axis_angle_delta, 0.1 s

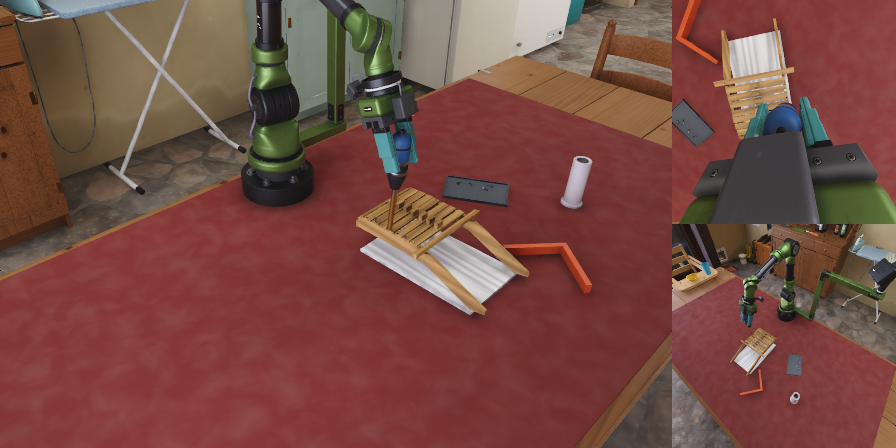R 384 -21 239, 38 0 -93, 4 -100 2, 41. Camera 985 -755 771, -59 56 -58, 69 73 1

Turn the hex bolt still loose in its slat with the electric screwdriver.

position: 1.7 0.1 -0.1; rotation: -0.09 1.00 0.00 5.3; gripper: 0.1
